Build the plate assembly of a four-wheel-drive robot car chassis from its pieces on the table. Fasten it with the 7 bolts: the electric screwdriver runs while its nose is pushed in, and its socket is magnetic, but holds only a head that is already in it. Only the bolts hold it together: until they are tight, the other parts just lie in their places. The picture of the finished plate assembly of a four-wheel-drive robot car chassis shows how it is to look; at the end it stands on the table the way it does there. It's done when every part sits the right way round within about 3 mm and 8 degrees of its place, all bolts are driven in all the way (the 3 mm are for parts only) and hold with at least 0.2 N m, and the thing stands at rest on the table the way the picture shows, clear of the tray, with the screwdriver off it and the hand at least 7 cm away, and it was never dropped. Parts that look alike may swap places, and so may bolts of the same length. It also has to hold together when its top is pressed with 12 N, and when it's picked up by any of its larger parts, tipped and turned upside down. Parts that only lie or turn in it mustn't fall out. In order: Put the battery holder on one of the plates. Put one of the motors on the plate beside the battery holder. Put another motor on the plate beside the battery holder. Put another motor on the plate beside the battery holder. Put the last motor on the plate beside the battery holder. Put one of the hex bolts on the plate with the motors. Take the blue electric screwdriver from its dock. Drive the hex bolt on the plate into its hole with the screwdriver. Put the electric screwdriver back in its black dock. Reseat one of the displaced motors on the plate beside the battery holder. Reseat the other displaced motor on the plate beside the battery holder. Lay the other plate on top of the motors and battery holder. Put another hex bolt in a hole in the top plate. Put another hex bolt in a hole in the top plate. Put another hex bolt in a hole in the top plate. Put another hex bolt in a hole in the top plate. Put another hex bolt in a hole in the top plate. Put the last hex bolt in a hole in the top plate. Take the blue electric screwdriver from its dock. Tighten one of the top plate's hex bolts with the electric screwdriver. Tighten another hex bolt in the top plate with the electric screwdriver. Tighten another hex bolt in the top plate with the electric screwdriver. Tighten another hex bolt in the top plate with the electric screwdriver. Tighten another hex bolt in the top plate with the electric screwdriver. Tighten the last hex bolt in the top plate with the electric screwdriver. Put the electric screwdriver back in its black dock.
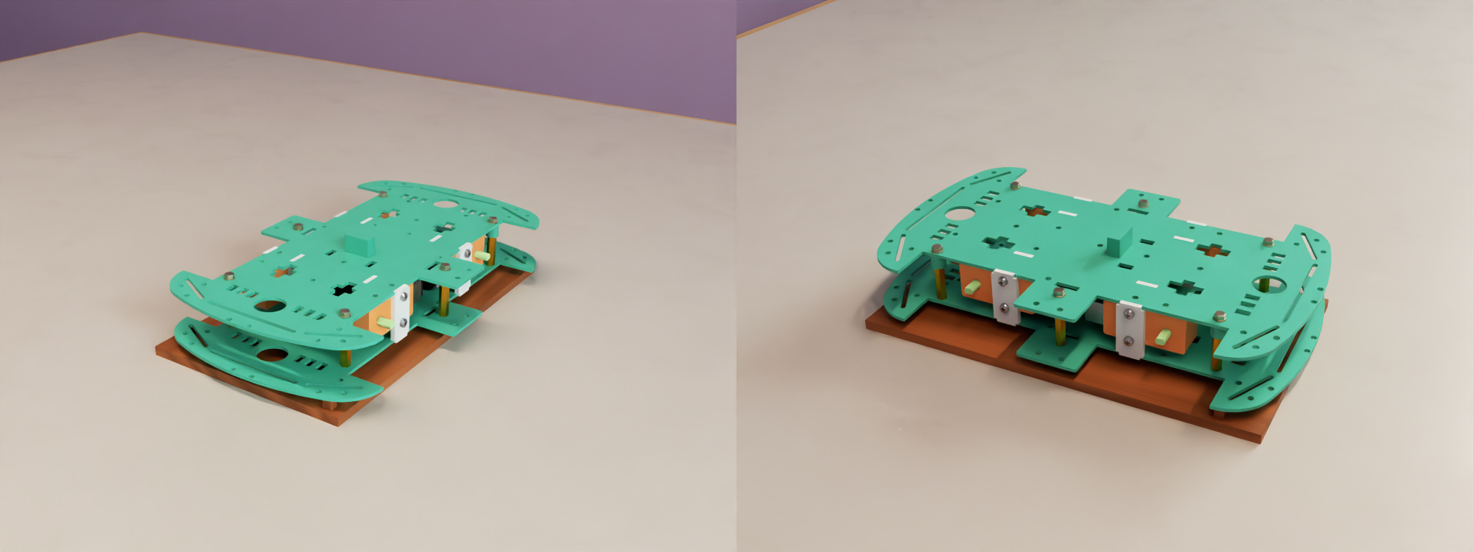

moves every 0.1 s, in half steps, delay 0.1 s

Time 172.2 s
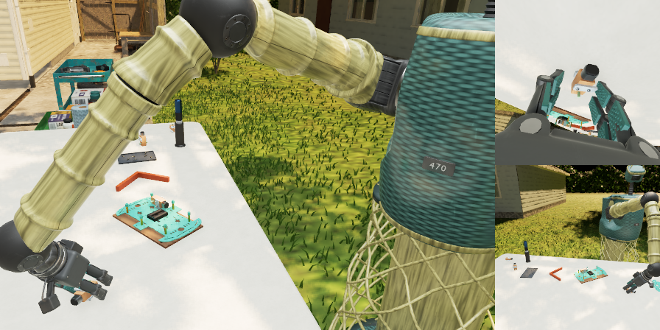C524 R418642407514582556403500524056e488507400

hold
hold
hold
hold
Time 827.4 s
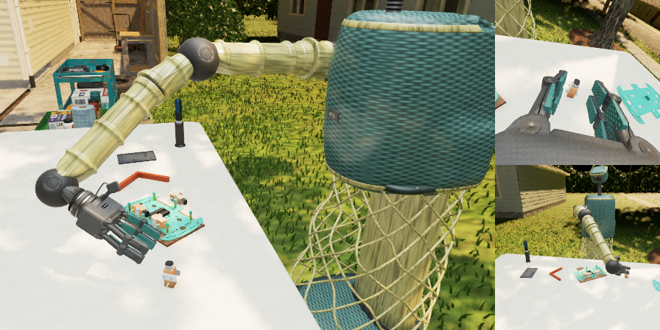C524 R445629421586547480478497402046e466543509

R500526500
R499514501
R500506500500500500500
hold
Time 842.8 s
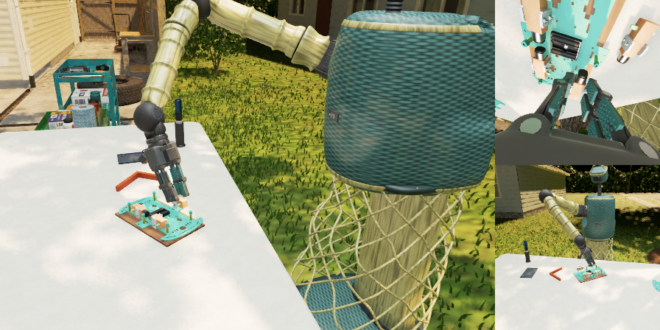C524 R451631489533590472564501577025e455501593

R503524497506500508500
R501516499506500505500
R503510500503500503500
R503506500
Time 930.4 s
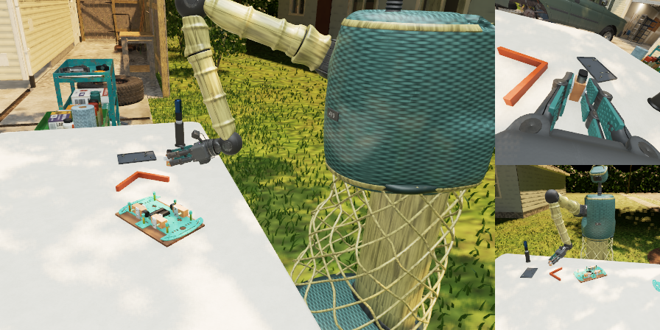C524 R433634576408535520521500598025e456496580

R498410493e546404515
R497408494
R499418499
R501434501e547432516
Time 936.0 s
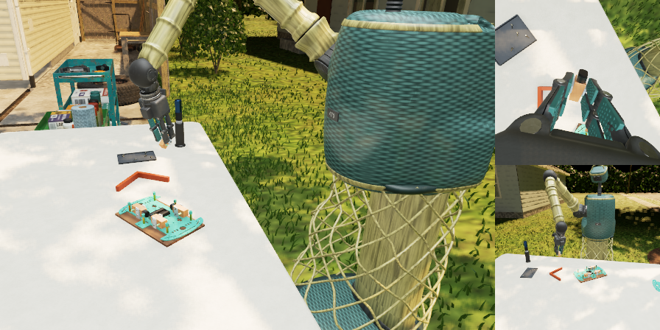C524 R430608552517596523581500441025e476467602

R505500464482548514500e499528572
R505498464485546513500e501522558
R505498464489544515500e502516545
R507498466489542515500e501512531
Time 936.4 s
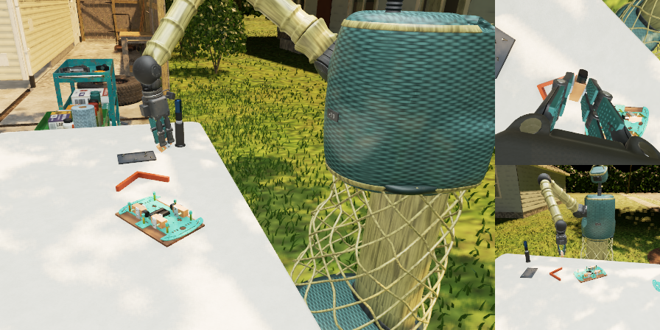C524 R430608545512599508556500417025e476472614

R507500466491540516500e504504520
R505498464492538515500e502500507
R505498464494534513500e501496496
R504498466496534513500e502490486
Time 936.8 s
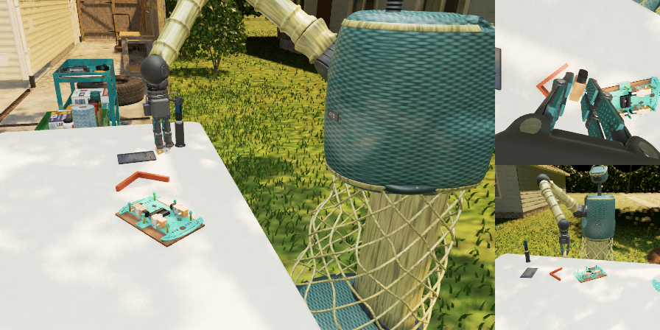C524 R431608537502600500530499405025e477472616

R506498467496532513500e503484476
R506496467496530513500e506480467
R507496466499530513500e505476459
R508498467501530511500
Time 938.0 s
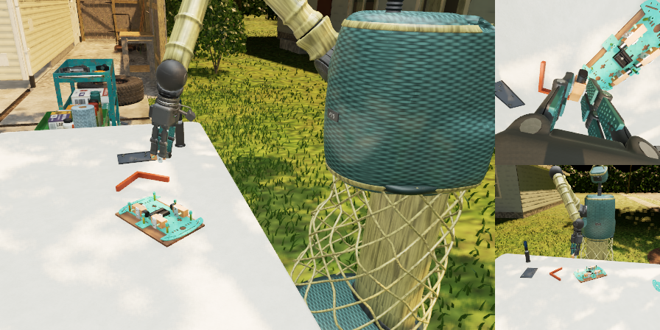C524 R435607517479598506471499404025e482457581

R507496474502518507500
R504496474502516507500
R503496476503516506500
R505496477503516506500
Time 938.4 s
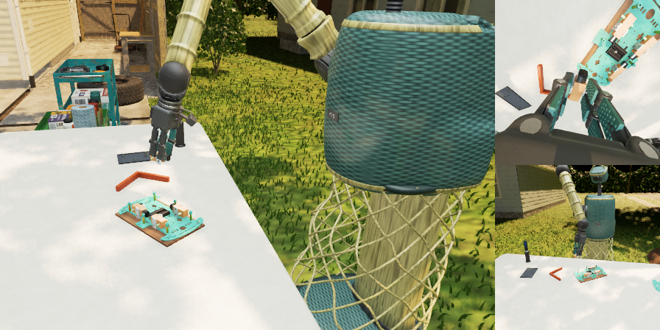C524 R435606511475596510459499409025e486454568

R505494477502514504500
R505494477502514504500
R506496478502514504500
R505498480502512504500
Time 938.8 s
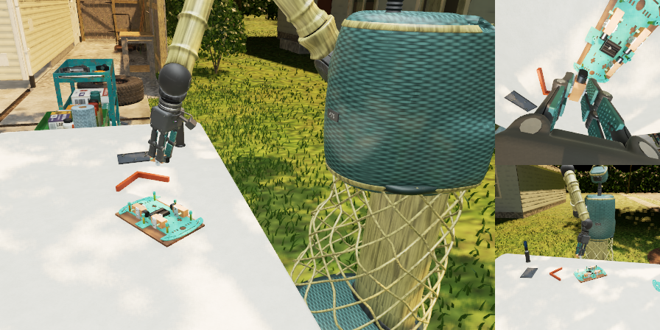C524 R436605507473595515449499414025e489453558

R505496480503512503500
R503496481503510503500
R502498483503510503500
R504496484502510504500
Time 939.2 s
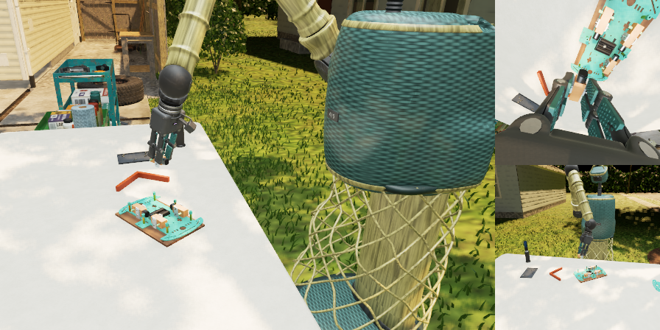C524 R437605503473594519442499418025e491453551

R504496484502508504500
R504496487501506501500
R502498489501506501500
R501500493
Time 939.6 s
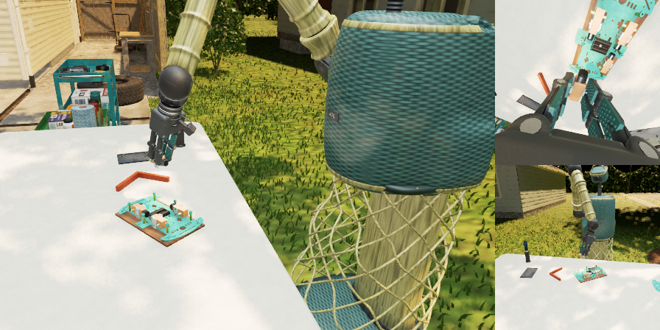C524 R438604500472594521438499422025e493452547

R503498494501504501500
R503498494
hold
R500500500
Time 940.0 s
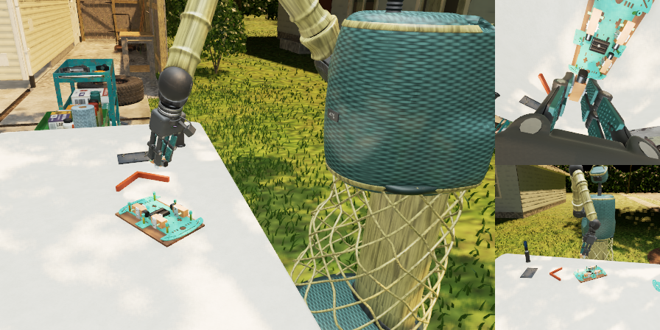C524 R438604499472593522436499423025e493453545

hold
hold
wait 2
R500502500
R501508499
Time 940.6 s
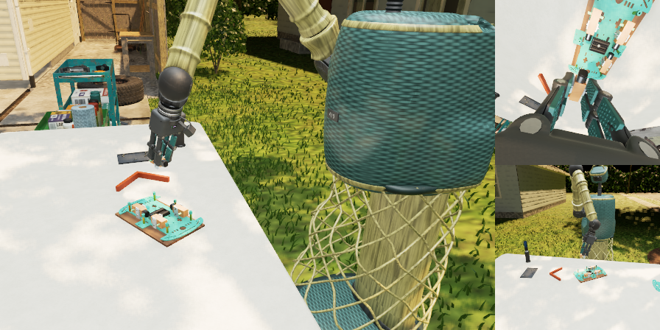C524 R438604499472593522437499423025e493453545

R501520499
R501536499
R500554500
R500572500e478540456
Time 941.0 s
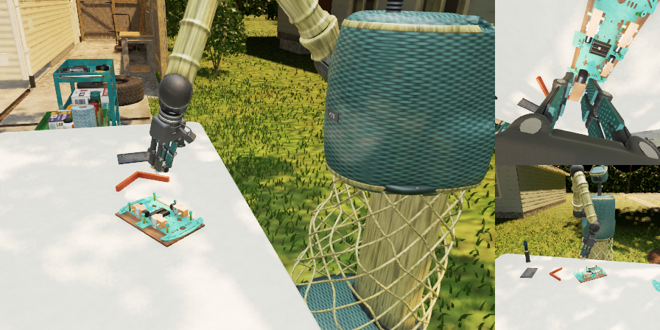C524 R438612499472593522436500423025e491456539

R500578500
R500568497
R501548499
R503528500e491518483
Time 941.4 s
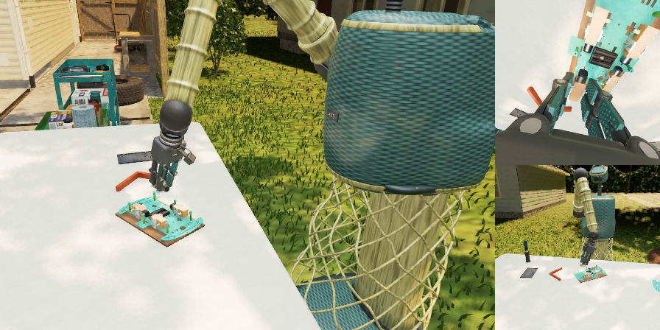C524 R438626499472593522436500423025e488465529

R501516501
hold
hold
hold
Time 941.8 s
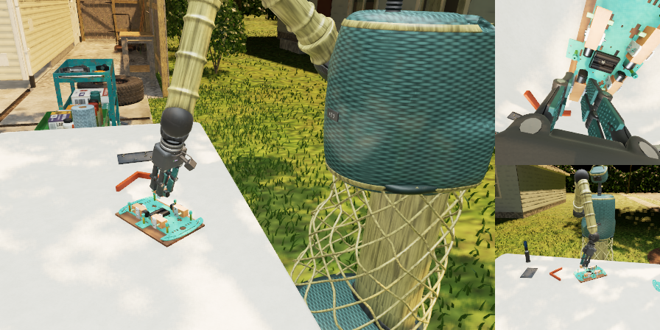C524 R438629499472593522437499423025e486467529

hold
hold
hold
hold
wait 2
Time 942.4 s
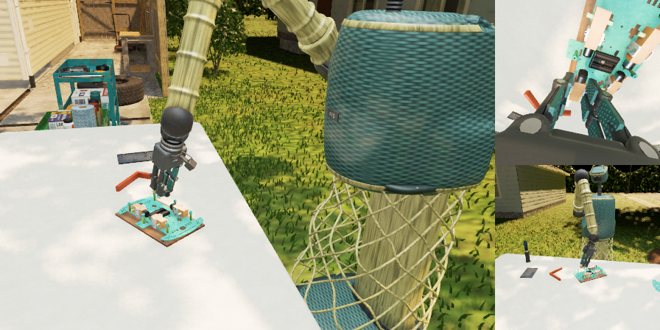C524 R438628499472593522437499423025e486467529

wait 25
R500500500
R500504500499500499500
R500510500497500497500
R500518503496502496500
R500524503496502496500
R500524503494500495500
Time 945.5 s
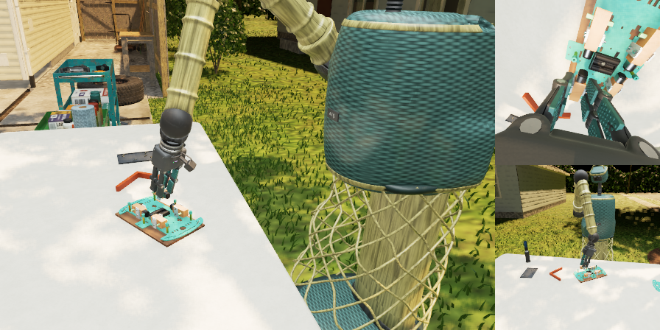C524 R438631499474594520436499423025e484469530

R500522500494500495500
R500516503496500496500
R501512501
R500508500
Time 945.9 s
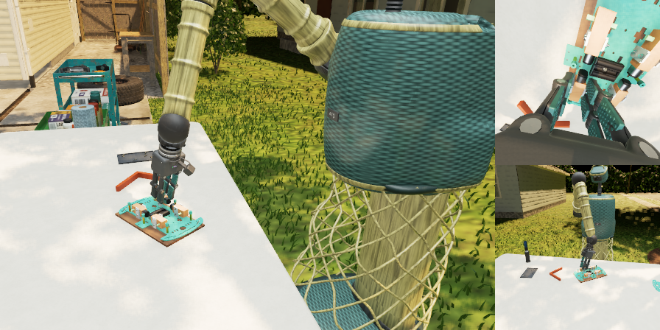C524 R438636500477596517436499423025e480472532

R500504497
R500502497
hold
R499502499
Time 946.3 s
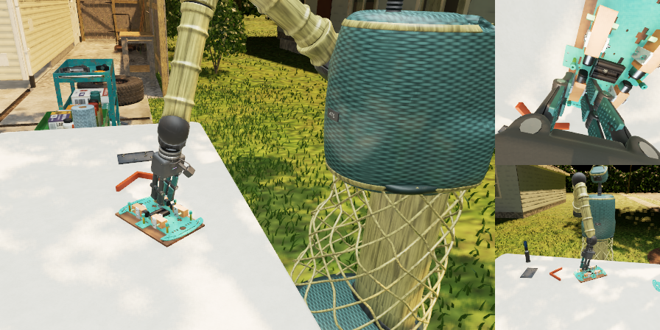C524 R438637499477596517436498423025e480472531

hold
hold
hold
R500502500
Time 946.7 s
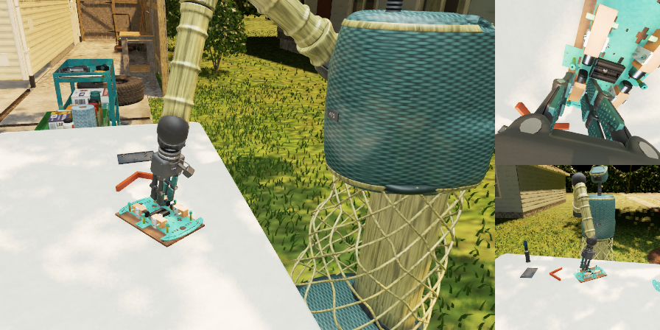C524 R437637499478596517436499423025e480473532

hold
R499502501e493504507
hold
R500504503502500504500
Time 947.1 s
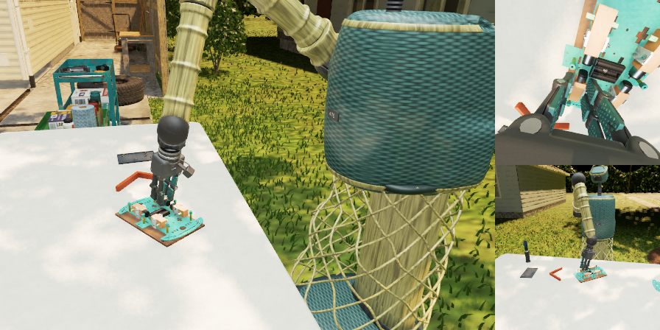C524 R437637499478596517436499423025e479473533

R501502501505500507500
R501502499509500508500
R503502497510500509500
R501502499
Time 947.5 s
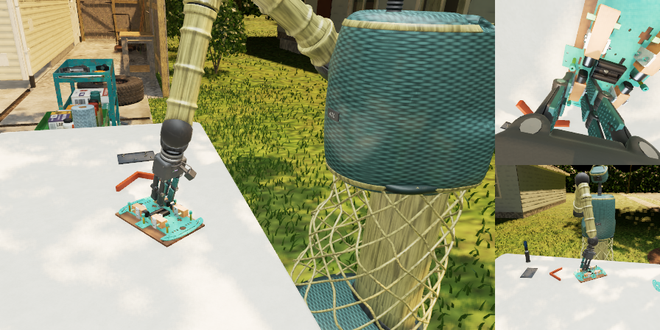C524 R438637499472594522436499423025e485473523

R500502500
hold
hold
hold
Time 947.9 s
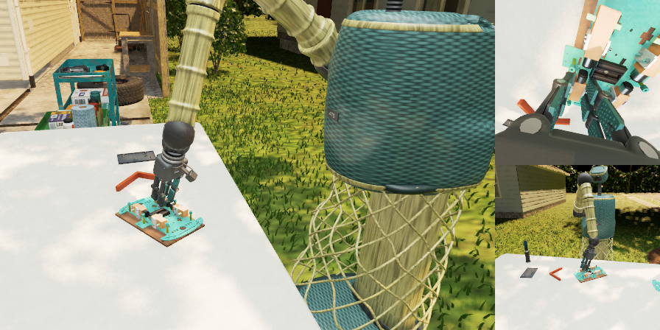C524 R438637499471593522436498423025e485473522

hold
hold
R500502500500500500515
R500502500500500500507
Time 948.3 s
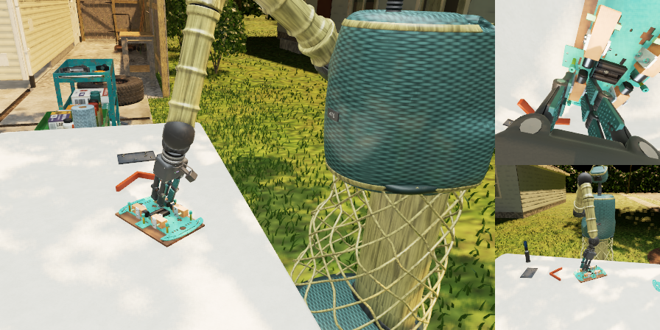C524 R438637499471593522436499423032e486473521

hold
hold
hold
hold
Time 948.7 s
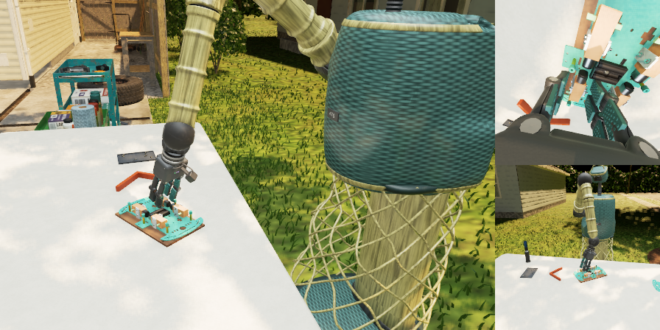C524 R438638499471593522436499423040e485473521

hold
hold
hold
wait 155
R501496499
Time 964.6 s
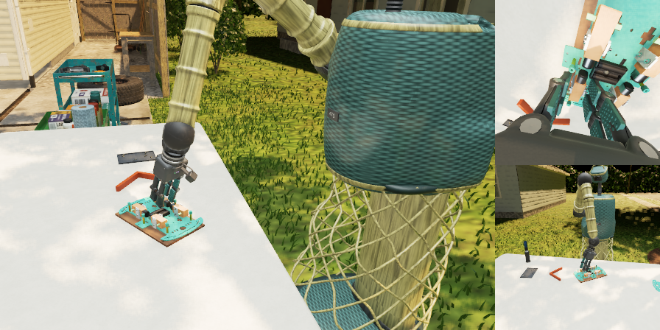C524 R438638499471593522436499423032e485473521

R503488497
R504474498
R503458500500500500492
R501442501e512460541
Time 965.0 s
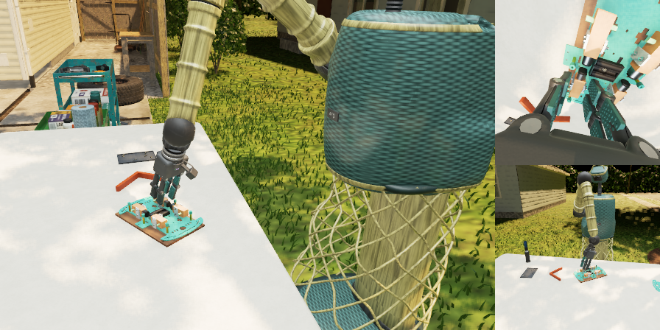C524 R438632499471593522436498423032e487469524

R500430506
R494430516e511454559
R483440528
R470462548e492476563
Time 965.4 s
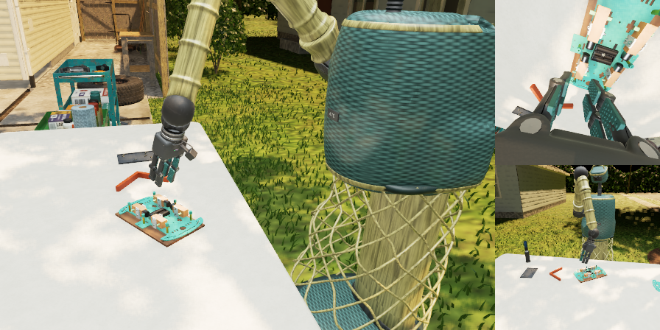C524 R437618502471593522436498423026e490459536

R459484566
R454494580e480496560
R454496583
R457498577e483500555
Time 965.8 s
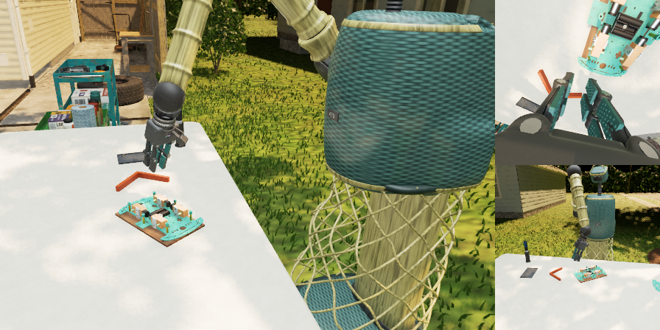C524 R428616518471593522436499423024e486458549

R463498564
R475500545
R486500528e494502519
R495500512
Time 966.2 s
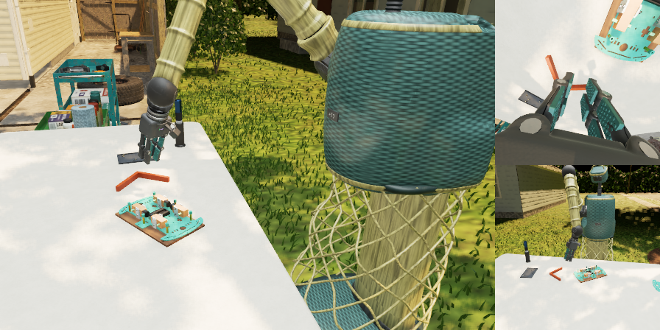C524 R422616528471593522436499423024e484458557

hold
hold
hold
hold
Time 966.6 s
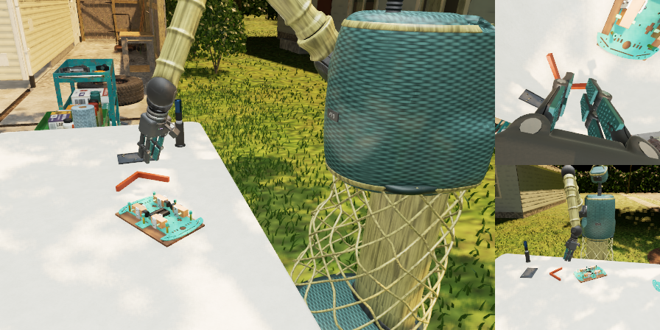C524 R421616529471593522436499423024e484458557

hold
R500500494 B500500505
R501498482500498500500 B500500515
R502498459500494500500 B500500528
R503500440501490501500e500508473 B500500539
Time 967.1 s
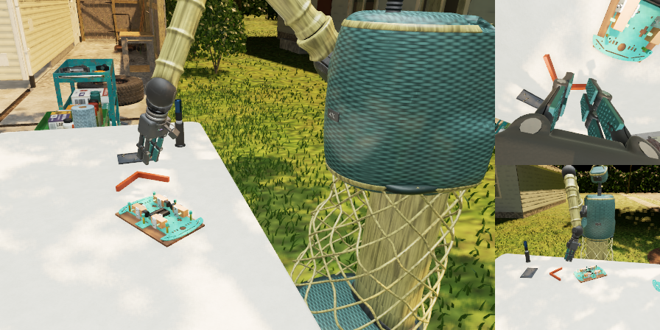C524 R422616521470593521439498421024e483458549

R507500433501490501500 B500500549
R510500436500490500500 B500500558
R513498441500492500500 B500500565
R515498448500492500500e503508479 B500500572
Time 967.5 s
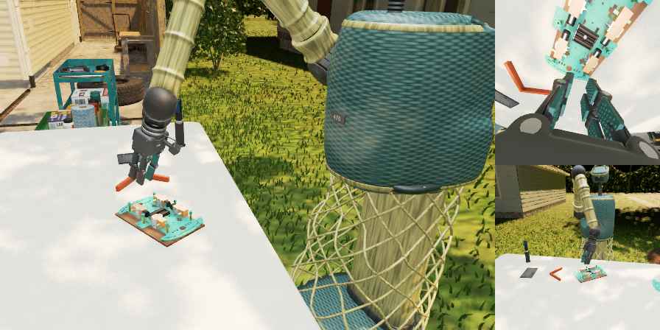C524 R429616479466593514459499409024e483460521

R518500457500492500500 B500500576
R514500470 B500500578
R510498480500496500500 B500500579
R507498490 B500500578
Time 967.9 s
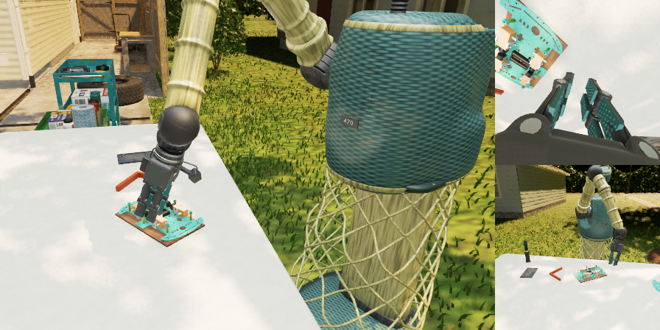C524 R450616432464593505485499401024e490462489

R501500499 B500500575
R495500509497502500500 B500500569
R485500519497504500500 B500500562
R476498527500506500500e487494515 B500500553
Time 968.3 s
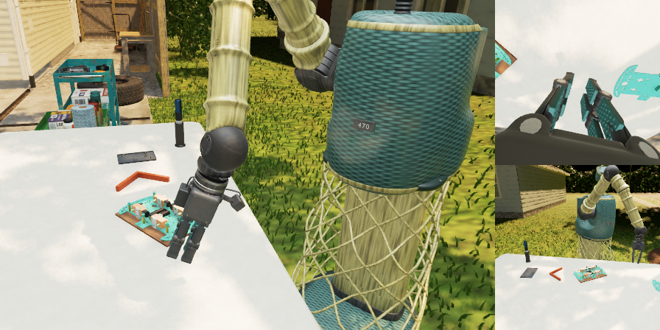C524 R475616400464593496506498400024e502461466

R469498534500506500500 B500500544
R462500539500508500500e480492519 B500500533
R457500542500510500500 B500500521
R451500545500510500500 B500500510
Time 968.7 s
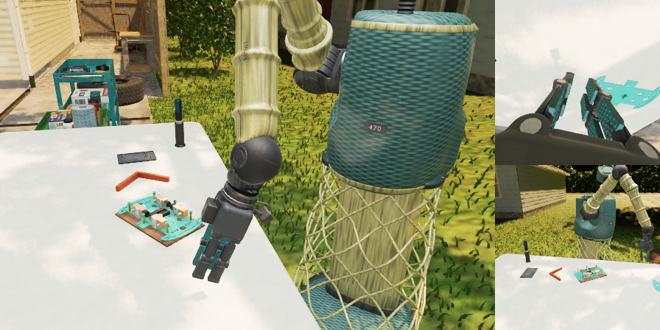C524 R484616391464593494513499401024e505460458

R451500548500510500500e476492524
R461498540500508500500
R474498525500506500500
R489500512
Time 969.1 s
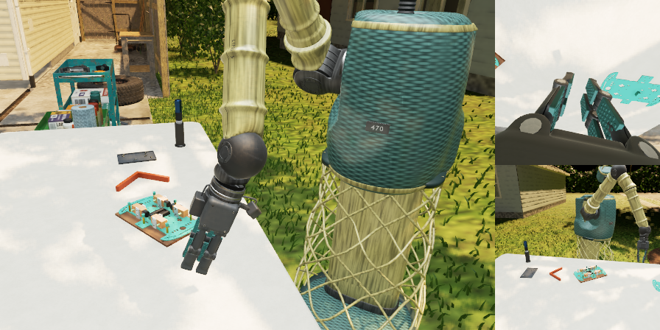C524 R476616398464593496507498400024e501458462

hold
R497500503
hold
hold
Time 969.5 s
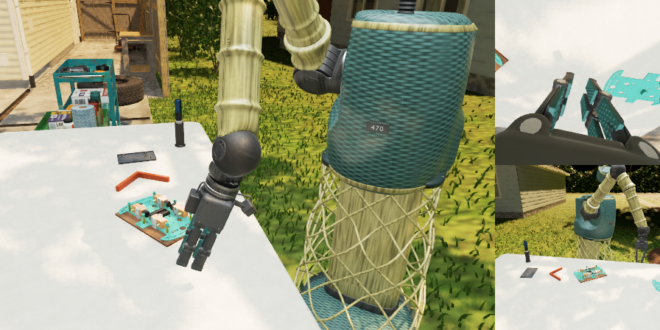C524 R475616400464593496507499400024e501458462

R503498497
R500500500
hold
hold
